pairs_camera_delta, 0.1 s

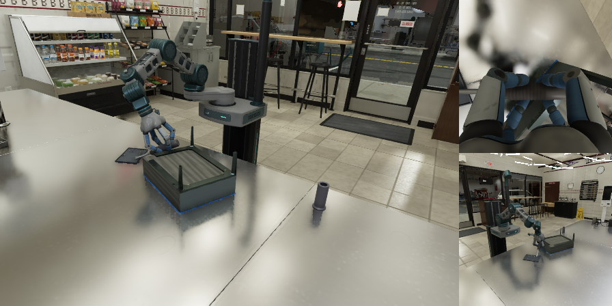R -276 -26 1288, 41 85 34, 58 5 -81, 41, tips 0 -30 155, 30 0 155, 0 30 155, -30 0 155. Base. Camera 1358, 5 -91 -41

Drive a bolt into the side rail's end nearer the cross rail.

position x=+0 y=+0 z=+0 rotation rx=+0.2 ry=+0.3 rz=+0.6 grip=-15 thumb thumb_x=+0 thumb_y=+19 thumb_z=-9 index index_x=-30 index_y=-2 index_z=-16 middle middle_x=-2 middle_y=-30 middle_z=-16 ring ring_x=+32 ring_y=-2 ring_z=-18 | base forward=+0 left=+0 turn_left=+0.0
